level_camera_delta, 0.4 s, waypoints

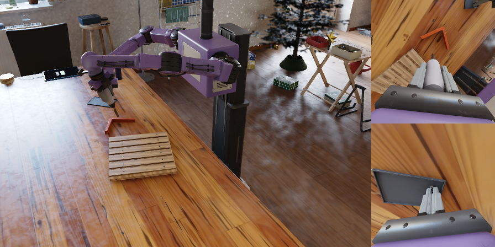R -436 968 1868, 2 98 -19, 99 0 10, 4. L -360 753 1487, 18 94 30, 53 -35 77, 37. Base. Camera 987, 0 52 86, 100 0 0

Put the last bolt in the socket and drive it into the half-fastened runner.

R500504498522500503503 L500500499499500499490 B500500500
